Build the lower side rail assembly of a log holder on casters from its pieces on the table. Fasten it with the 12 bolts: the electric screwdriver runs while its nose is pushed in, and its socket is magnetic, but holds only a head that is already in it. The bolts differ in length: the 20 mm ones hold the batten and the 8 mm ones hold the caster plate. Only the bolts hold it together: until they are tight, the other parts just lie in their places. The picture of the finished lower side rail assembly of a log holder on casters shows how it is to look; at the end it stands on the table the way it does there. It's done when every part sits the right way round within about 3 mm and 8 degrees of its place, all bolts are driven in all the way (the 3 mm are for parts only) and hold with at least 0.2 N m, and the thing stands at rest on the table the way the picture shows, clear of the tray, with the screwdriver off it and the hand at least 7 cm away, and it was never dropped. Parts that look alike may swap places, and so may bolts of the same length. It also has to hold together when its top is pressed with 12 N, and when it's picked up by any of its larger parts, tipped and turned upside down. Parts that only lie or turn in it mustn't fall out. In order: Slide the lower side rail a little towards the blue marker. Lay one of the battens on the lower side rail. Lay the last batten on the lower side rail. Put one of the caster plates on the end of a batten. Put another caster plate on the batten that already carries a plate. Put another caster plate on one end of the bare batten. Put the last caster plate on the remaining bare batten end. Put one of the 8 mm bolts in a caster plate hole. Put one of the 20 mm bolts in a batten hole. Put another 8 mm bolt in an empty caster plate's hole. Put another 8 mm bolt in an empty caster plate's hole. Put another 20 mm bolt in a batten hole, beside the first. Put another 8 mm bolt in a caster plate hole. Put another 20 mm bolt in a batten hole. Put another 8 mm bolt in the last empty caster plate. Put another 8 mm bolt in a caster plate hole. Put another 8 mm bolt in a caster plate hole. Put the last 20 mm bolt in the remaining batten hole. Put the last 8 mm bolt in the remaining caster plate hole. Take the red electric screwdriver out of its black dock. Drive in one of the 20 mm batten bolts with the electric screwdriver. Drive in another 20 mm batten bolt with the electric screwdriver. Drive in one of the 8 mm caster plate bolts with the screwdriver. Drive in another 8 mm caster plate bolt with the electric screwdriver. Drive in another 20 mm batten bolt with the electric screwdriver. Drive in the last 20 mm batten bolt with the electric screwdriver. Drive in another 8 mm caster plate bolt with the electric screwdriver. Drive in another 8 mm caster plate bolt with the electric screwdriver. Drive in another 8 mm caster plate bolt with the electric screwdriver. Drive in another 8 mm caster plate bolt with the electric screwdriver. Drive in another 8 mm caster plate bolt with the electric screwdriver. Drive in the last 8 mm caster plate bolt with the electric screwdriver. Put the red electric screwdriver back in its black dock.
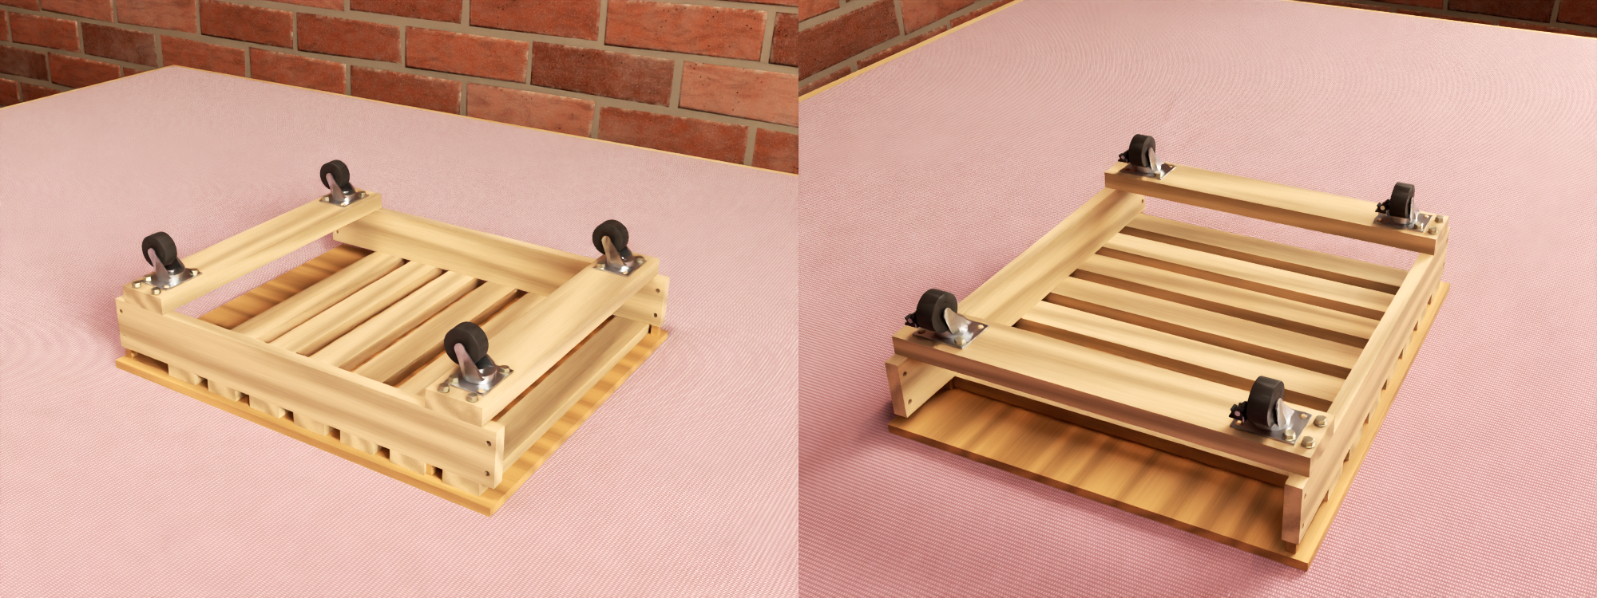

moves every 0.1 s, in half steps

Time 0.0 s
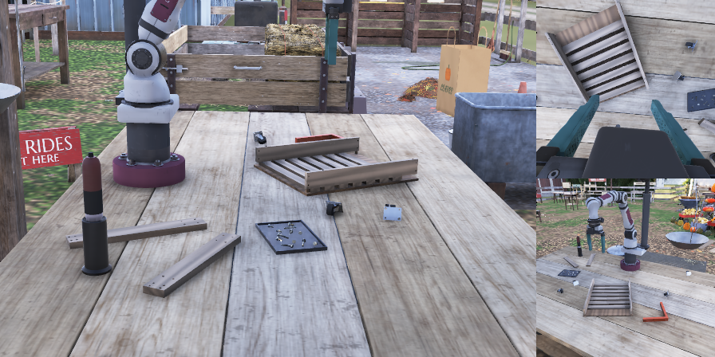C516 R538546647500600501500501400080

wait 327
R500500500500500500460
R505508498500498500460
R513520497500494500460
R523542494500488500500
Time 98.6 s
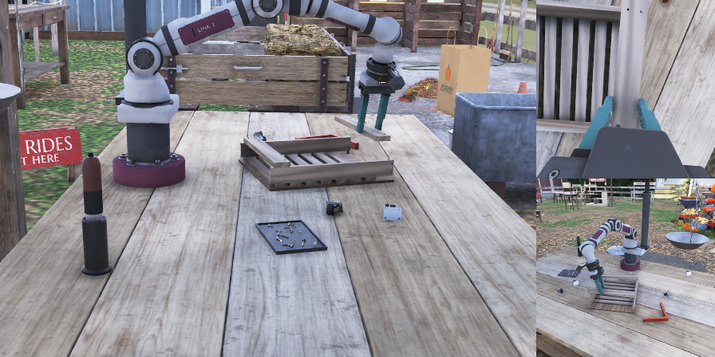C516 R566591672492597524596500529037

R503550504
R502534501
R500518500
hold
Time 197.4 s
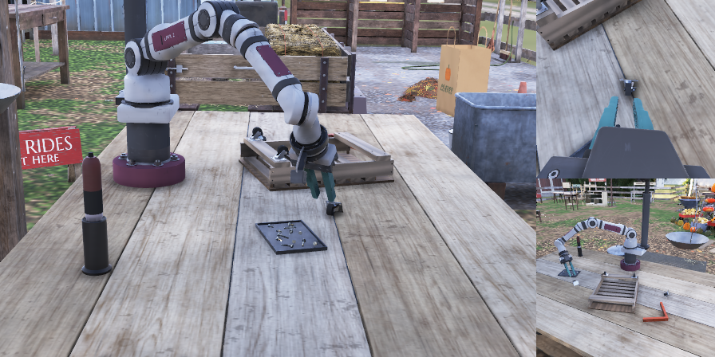C516 R532607584525580555590501457023

R508526497
R505516507
hold
hold
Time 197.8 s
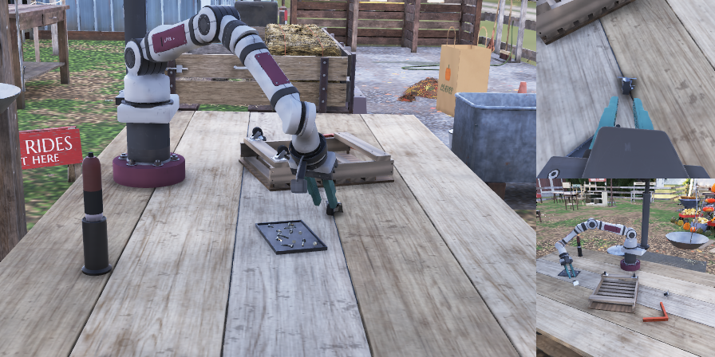C516 R533610585527579555590499457023

R500500500
hold
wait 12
R501504503
R505512509
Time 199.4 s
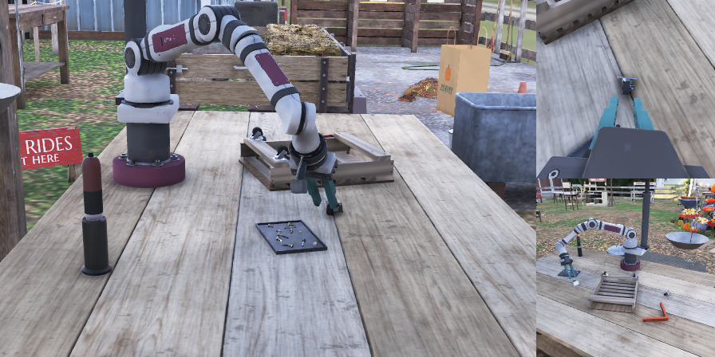C516 R533610585527580554590499457023

R507518512
R507524517
R505526516
R505522513
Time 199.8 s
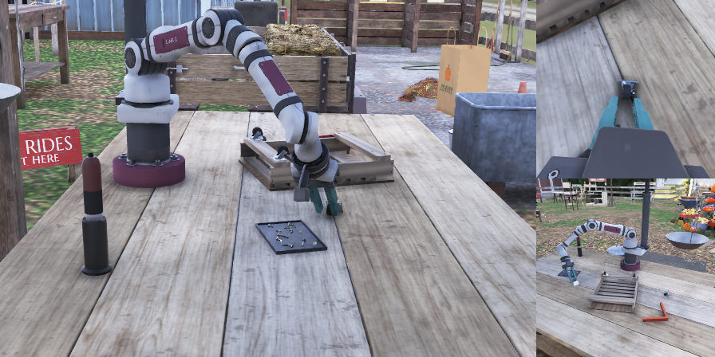C516 R535615589527579555590500457023

R505514509
hold
hold
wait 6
R501498498
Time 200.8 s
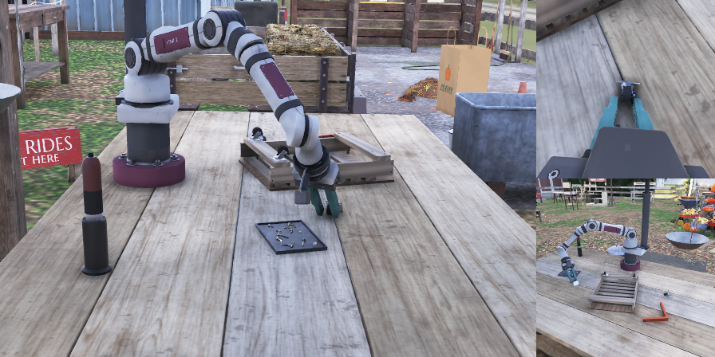C516 R535617589527580554590499457023

R500496496
hold
hold
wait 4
R500500500500498500483
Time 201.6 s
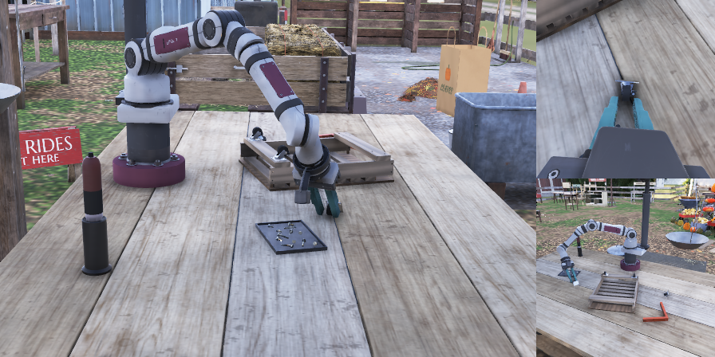C516 R535616589527580554590499457023

hold
R500500500500500500500
hold
hold
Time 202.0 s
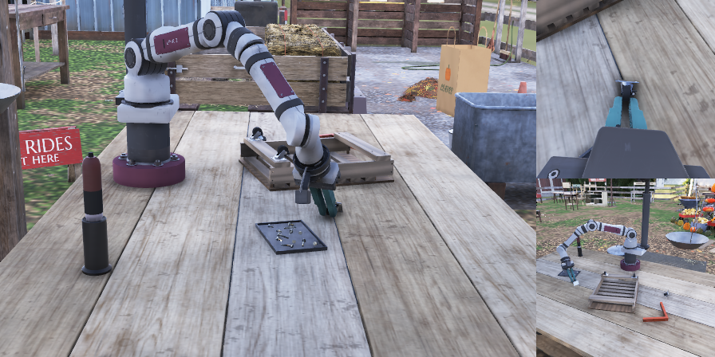C516 R535616589526580555590499457010

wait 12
R499492502502502501500
R497482505505506504500
R495478511514520513500
R495480520525538526500
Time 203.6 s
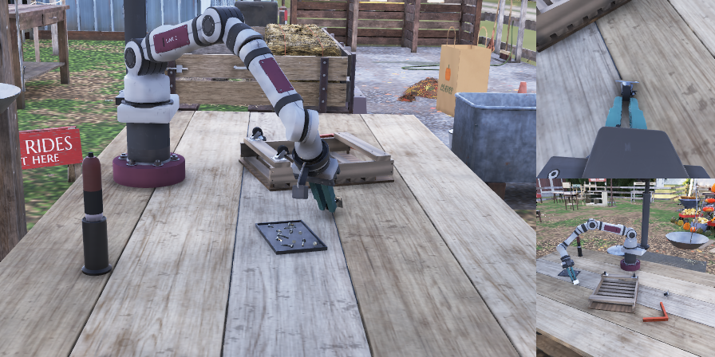C516 R534613590527578556587505451010

R494484526532546534500
R495488529533546536500
R495490529533546536500
R496488527535546537500
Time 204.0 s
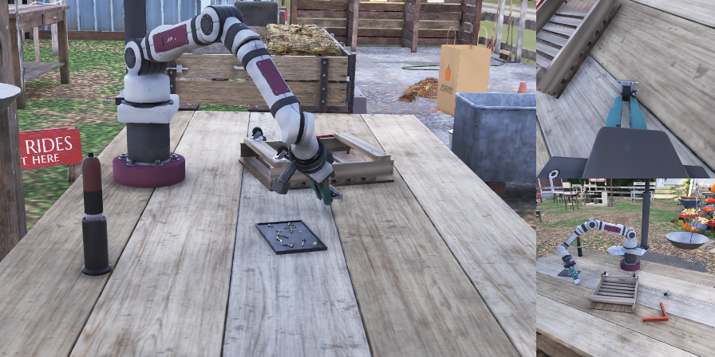C516 R533610596528571564560540430010

R496488527534544539500
R496490527533544541500
R497490525535542542500
R497488523536540540500
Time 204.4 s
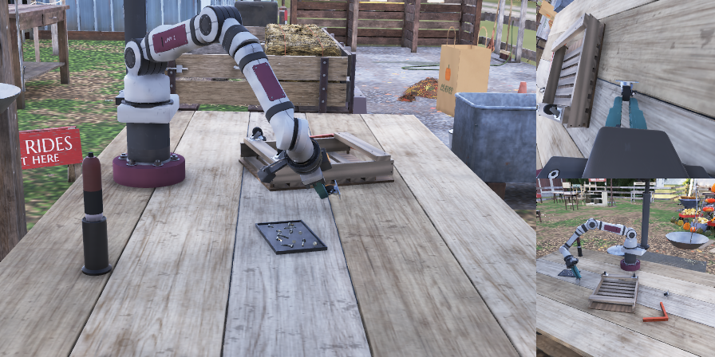C516 R532608601530563572520570431010

R498488521537540543500
R497486521536540544500
R497488521536538544500
R499490520536536544500
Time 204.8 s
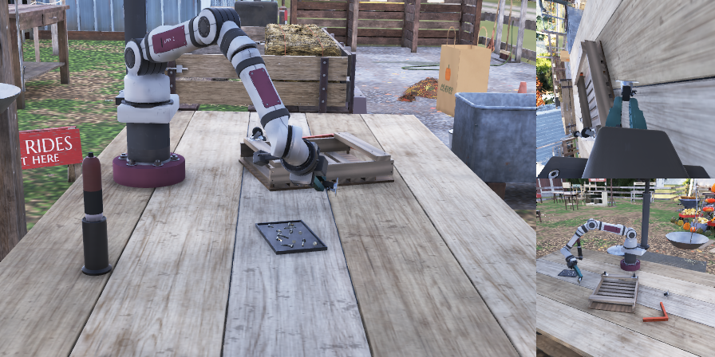C516 R532605606533553578476585452010

R500490518538534545500
R499488515540534546500
R499488515540532546500
R502490514540530546500
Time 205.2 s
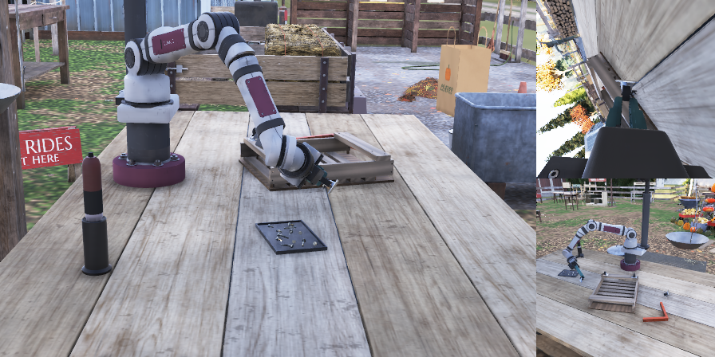C516 R532603609536544583443580482010

R502490514539530548500
R502490514539528548500
R503490513540526546500
R504488511541526547500
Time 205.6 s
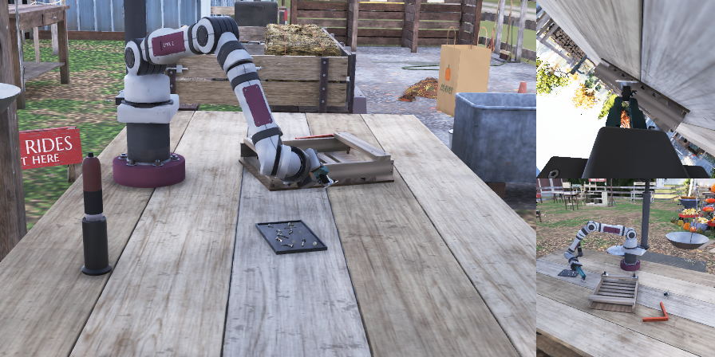C516 R532601612540533586418555517010

R502492510542524550500
R500496509542522550500
R501512507537518543500
R502532505531514533500
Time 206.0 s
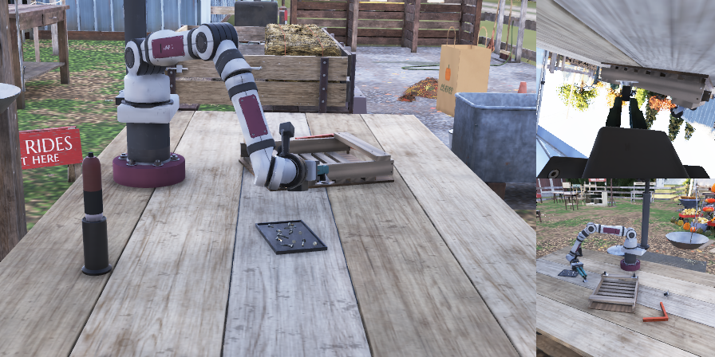C516 R533600614545521587411509544010

R503538504519510520500
R500534500507506508500
R499522497
hold
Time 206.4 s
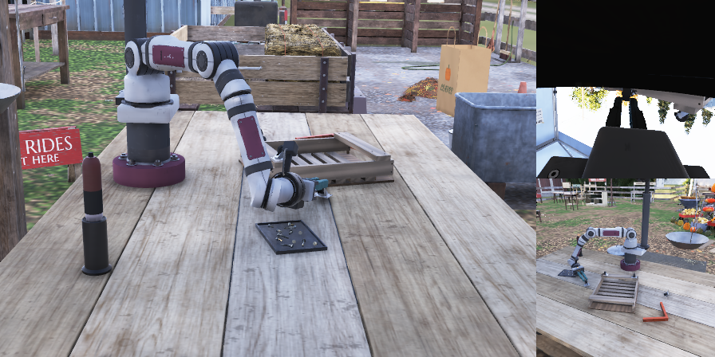C516 R533607614547517587412497548010

hold
hold
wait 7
R502502501
R502506501
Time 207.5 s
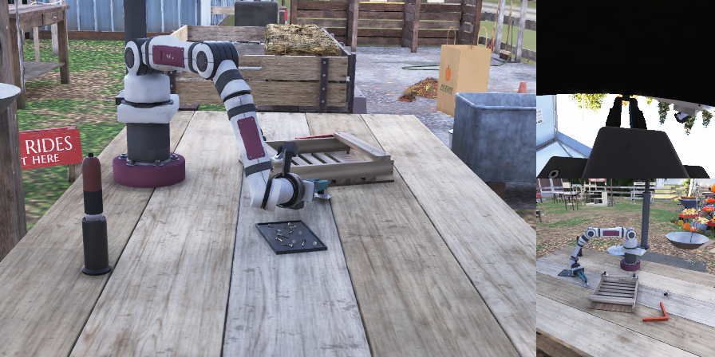C516 R533607614547517587412497548010

R500510500501500498500
R500510500
R500508500
hold
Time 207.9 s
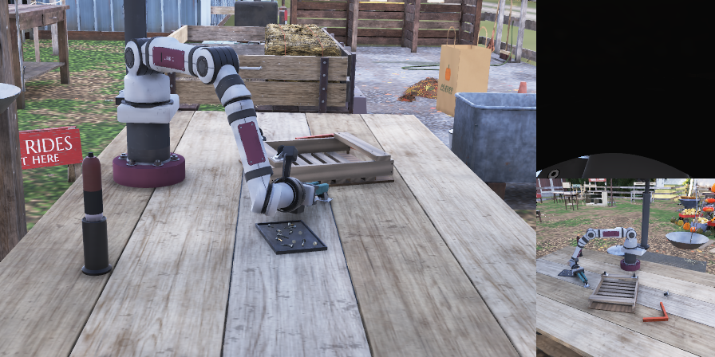C516 R533609614547517587412498548010

R500502500
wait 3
R500502500500500500514
R500502500500500500513
hold
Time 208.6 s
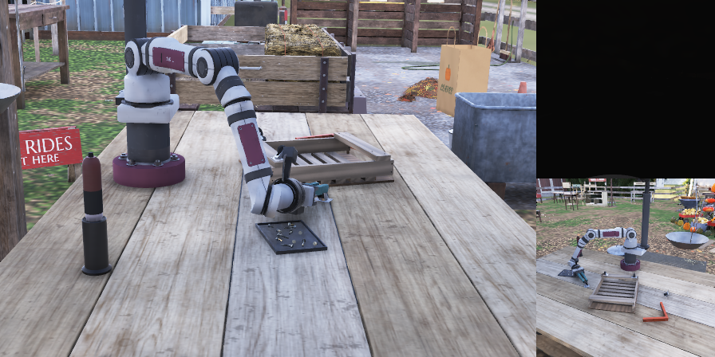C516 R533610614547516587412498548017

hold
hold
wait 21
R501498498497500501500
R498498495488500507500
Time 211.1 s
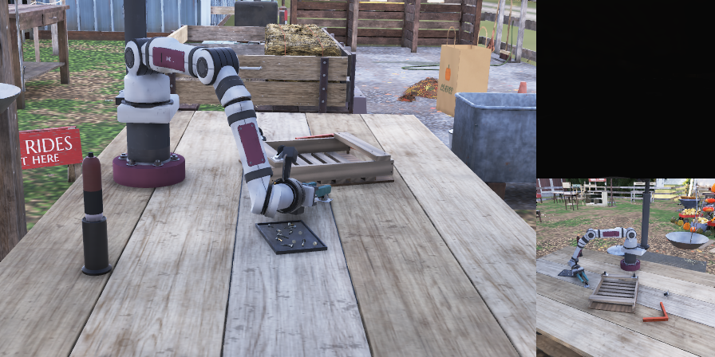C516 R533609614547517587412498548023

R495498493476500513500
R495496493463500520500
R496494494455498524500
R497494496451498527500
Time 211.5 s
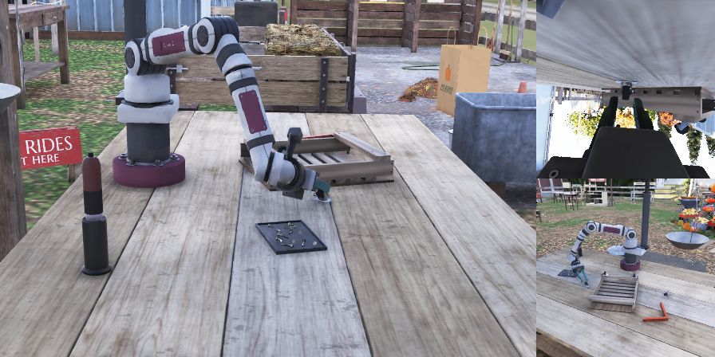C516 R532609613543544579413498549023

R501494498453500528500
R500494500454500526500
R501496503454498526500
R501496503451498527500
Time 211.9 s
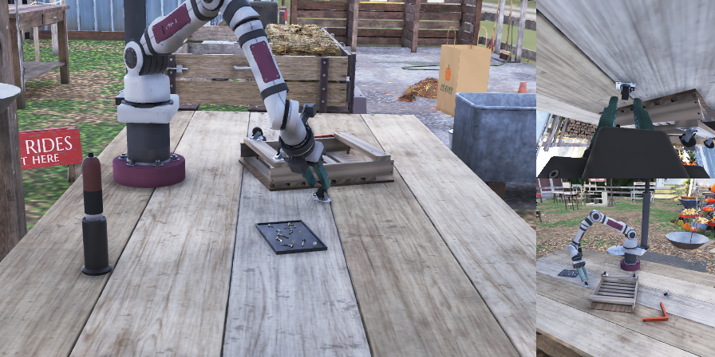C516 R532608613531575558413498549023

R501494503451498527500
R503494504454500526500
R505498503454500526500
R505504503455500524500
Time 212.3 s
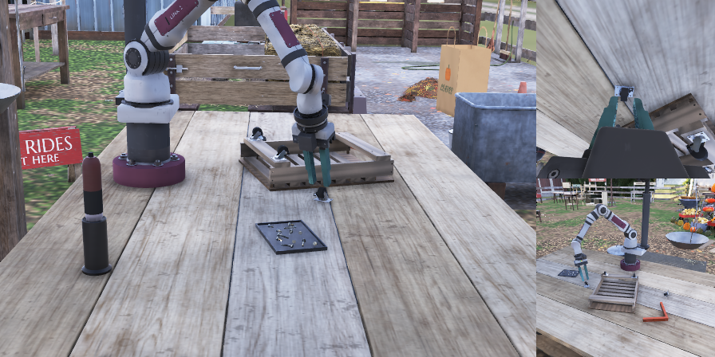C516 R532608614514595528413499549023

R503506504458500522500
R504508502466500519500
R504508500475500514500
hold
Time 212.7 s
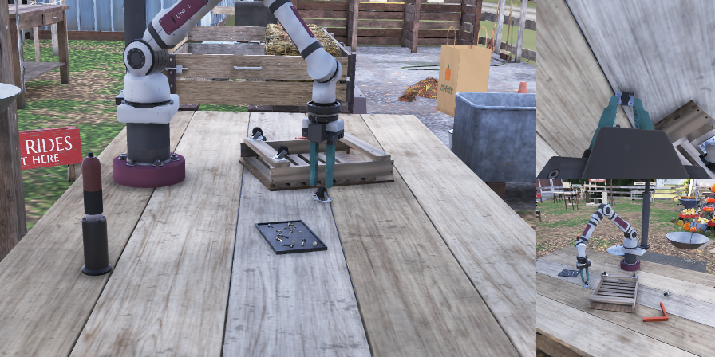C516 R533609614501600502413499549023

R500500500495500502500
R500500500
hold
hold
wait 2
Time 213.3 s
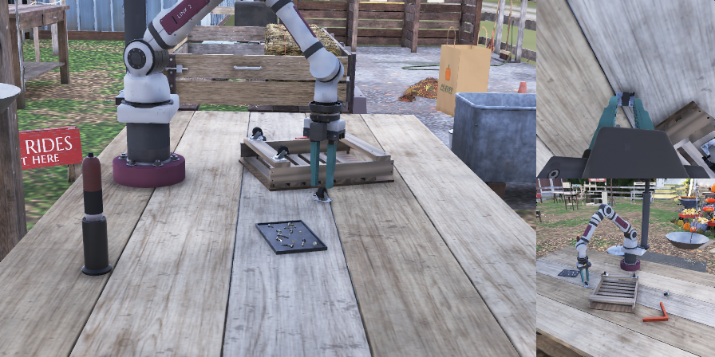C516 R533610614500600500413500549023

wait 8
R500502500
R500506500
R500510500
R499510502
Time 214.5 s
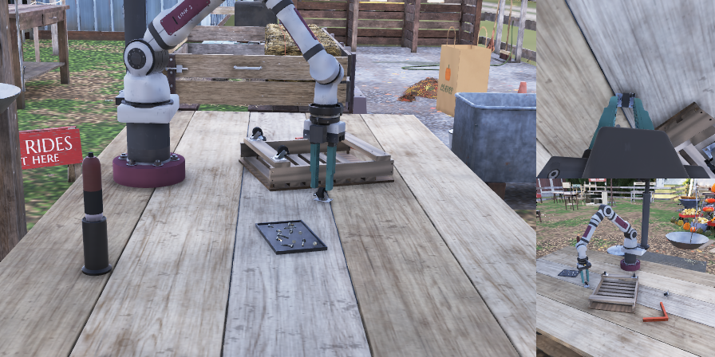C516 R533611614500600500413500549023

R501508503
hold
hold
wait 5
R500500500500502500483
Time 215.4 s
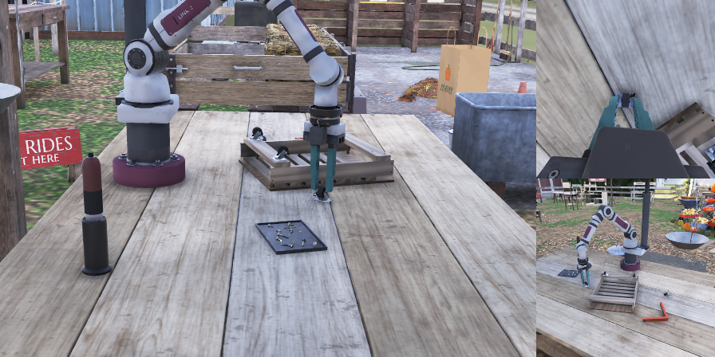C516 R533612615500600500413500549023

hold
hold
hold
hold
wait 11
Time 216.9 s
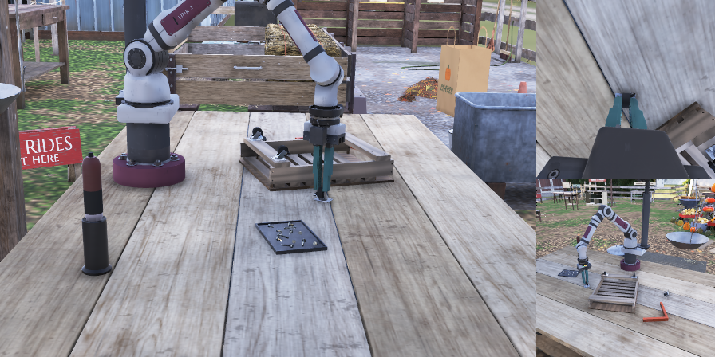C516 R533612615500600500413500550011

R502492501500498500500
R505482503500494500500
R519474507500478500500
R536474513499456502500
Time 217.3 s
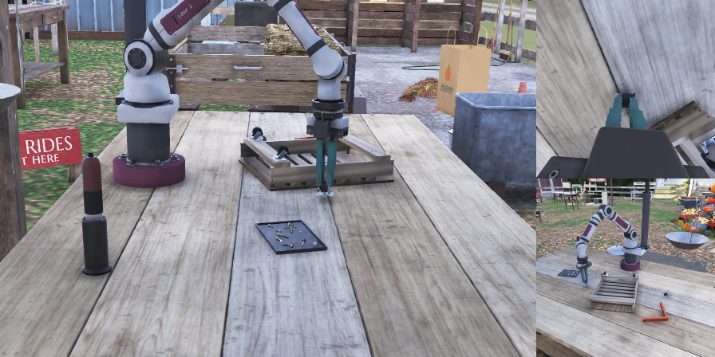C516 R536608616500600500408500540011

R548474519499442502500
R551476523499434502500
R553476528500432500500
R554476531500432500500
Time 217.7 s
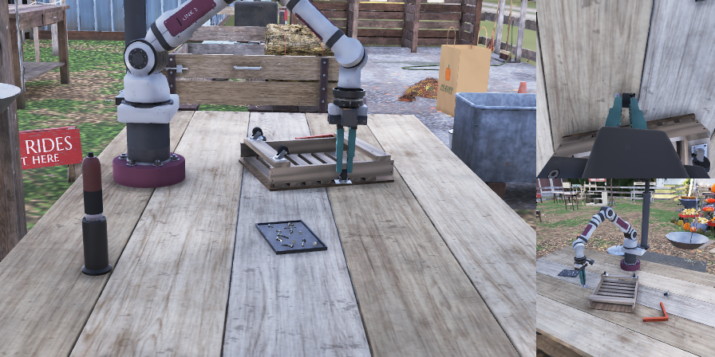C516 R547602621499600499400499492011

R549476535499432502500
R548476539499432502500
R544476542500432500500
R541474544500432500500
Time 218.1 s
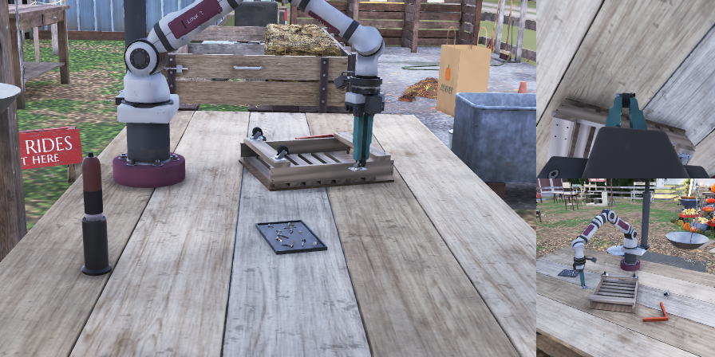C516 R556598629498600497414497450011

R539472548499432502500
R541470552501432503500
R539470553502432501500
R533470550500432500500
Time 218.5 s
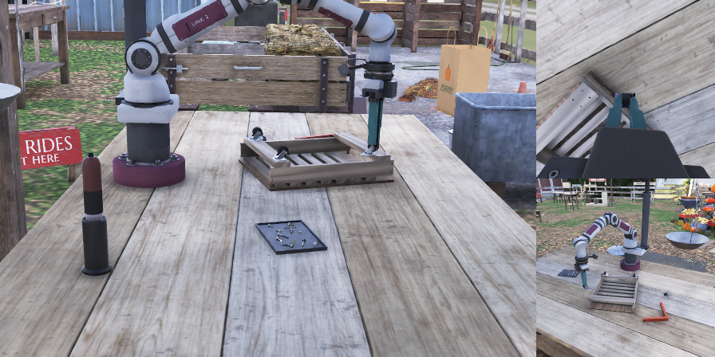C516 R564590641499600497455497411011

R528472552500432500500
R527474558500432500500
R526478560500432500500
R524482561502432501500
